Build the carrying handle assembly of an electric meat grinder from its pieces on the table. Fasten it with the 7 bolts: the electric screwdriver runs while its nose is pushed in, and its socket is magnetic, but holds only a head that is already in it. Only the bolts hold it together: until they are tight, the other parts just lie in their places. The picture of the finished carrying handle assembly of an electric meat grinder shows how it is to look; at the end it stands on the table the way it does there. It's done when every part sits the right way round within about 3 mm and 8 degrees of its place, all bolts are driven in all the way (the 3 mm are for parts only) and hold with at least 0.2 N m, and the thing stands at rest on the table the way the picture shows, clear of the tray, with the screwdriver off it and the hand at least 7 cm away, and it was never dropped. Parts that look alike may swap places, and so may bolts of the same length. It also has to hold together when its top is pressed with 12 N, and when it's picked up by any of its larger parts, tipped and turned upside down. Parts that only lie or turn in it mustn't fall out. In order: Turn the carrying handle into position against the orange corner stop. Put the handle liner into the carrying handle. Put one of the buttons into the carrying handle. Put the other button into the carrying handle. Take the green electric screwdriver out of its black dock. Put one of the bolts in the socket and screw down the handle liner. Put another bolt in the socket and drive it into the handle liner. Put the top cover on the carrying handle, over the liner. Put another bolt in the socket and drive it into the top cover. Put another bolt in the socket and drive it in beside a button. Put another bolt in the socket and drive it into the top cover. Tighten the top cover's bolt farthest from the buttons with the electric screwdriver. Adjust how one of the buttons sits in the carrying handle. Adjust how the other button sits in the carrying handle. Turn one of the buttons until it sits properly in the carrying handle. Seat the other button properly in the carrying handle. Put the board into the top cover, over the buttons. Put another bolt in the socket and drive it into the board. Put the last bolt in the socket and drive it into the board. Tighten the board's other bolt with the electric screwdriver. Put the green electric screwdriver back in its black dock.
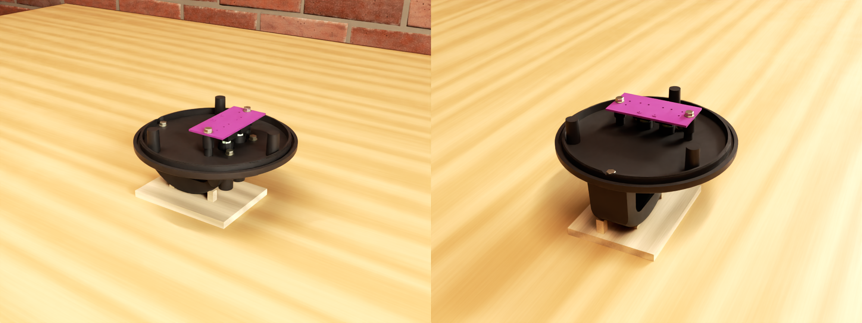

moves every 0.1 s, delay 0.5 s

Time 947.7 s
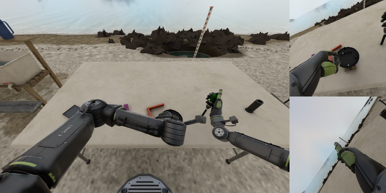C545 R589605360446484582584490553000t564596580i522566596m505569602r488563597l470557583e626581253 L531617315525597506522500403000t533422594i529390622m506459564r490462559l478462555e452580309 E500545

Rt501499500l500500501
Rt499500500i500500499m500490489r500491490
Ri499500499l500499500
Rm500491489r500492489
R498499501m500493489r500494489
R497499502m500493488r500498497
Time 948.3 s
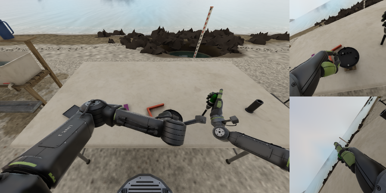C545 R589604360446483582584490553000t565596580i523566597m505569602r488563597l470557583e626581253 L531617315525597506522500403000t533422594i529390622m506459564r490462559l478462555e452580309 E500545

R496499502i500498498m500500499l500499499
R496500502m500500499r500500499l500498498
R496499502i500497497m500499498
R497499502i500497497m500499498l500498498
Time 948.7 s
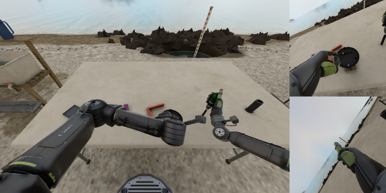C545 R589604360446484582584490553000t564596580i522566596m505557588r488553584l470556583e626581253 L531617315525597506522500403000t533422594i529390622m506459564r490462559l478462555e452580309 E500545

R497499502i500496497m500499497r500499497l500498498
Ri500497497m500499497l500498498
R498499500i500497497
Rm500499497r500499498
